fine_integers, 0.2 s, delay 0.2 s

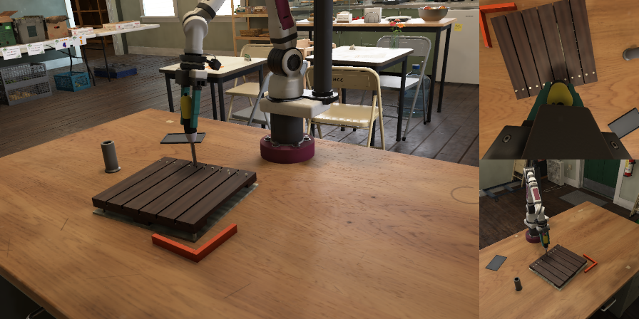R 307 -107 179, 21 -3 -98, -17 -99 0, 33. Camera 1049 673 506, -71 -59 -38, -62 78 -7
30736,-10740,17929,30965,-2694,3319,3312

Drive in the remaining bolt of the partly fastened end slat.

30499,-10634,17554,31000,-2688,3045,0
